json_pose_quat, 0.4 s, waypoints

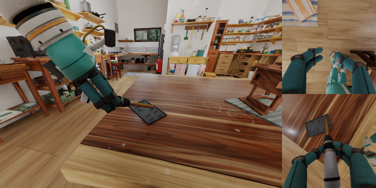R 372 -162 123, -5 -50 -87, -92 37 -16, 21, tips 0 -20 145, 12 18 146, -12 18 146. L 419 524 291, 0 0 -100, 55 -83 0, 33, tips 0 26 146, 12 -24 147, -12 -24 146. Base. Head -44 25. Camera 169 -64 237, 65 -63 -42, -70 -72 0
{"right": {"position": [0.372, -0.162, 0.123], "rotation": [0.160, 0.525, -0.811, 0.203], "gripper": 0.021, "thumb": [0.000, -0.020, 0.145], "index": [0.012, 0.018, 0.146], "middle": [-0.012, 0.018, 0.146]}, "left": {"position": [0.419, 0.524, 0.291], "rotation": [0.001, 0.957, 0.289, -0.002], "gripper": 0.033, "thumb": [0.000, 0.026, 0.146], "index": [0.012, -0.024, 0.147], "middle": [-0.012, -0.024, 0.146]}, "base": [0.000, 0.000, 0.000], "head": [-0.769, 0.435]}

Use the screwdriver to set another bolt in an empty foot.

{"right": {"position": [0.359, -0.161, 0.097], "rotation": [0.159, 0.564, -0.785, 0.202], "gripper": 0.006, "thumb": [0.000, 0.005, 0.134], "index": [0.012, -0.002, 0.138], "middle": [-0.012, -0.004, 0.136]}, "left": {"position": [0.419, 0.524, 0.292], "rotation": [0.002, 0.957, 0.289, -0.001]}}
